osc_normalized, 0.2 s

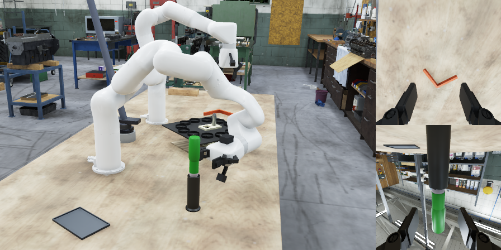R 473 -500 146, -49 -87 -1, 87 -49 0, 65. L 430 442 260, 0 -1 -100, -94 -34 0, 70. Camera 630 -1581 596, -19 94 -29, 98 21 2

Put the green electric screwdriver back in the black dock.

[0.007, 0.017, 0.006, 0.000, 0.000, 0.000, -0.47, 0.000, 0.000, 0.000, 0.000, 0.000, 0.000, -0.57]
